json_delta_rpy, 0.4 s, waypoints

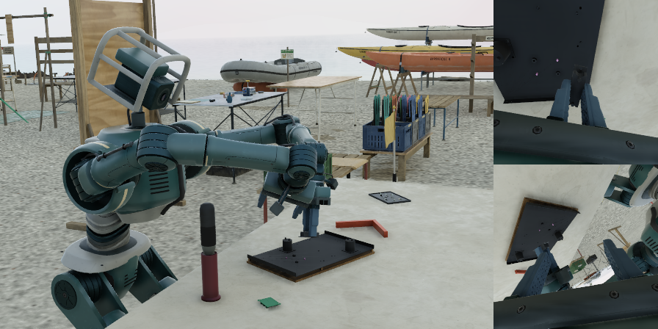R 485 -86 977, -51 55 -67, -86 -40 33, 76. L 492 102 862, 4 -26 -97, 82 -54 18, 16. Base. Camera 1066 -1398 1379, -44 87 -20, 89 45 -3

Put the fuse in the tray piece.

{"right": {"position": {"x": 0.2, "y": 0.1, "z": 0.2}, "grip": 0.70}, "left": {"position": {"x": 30.5, "y": 42.5, "z": -36.0}, "rotation": {"roll": 14.4, "pitch": 2.5, "yaw": 10.1}, "grip": 0.00}, "base": {"forward": -0.1, "left": 0.1, "turn_left": 0.0}}
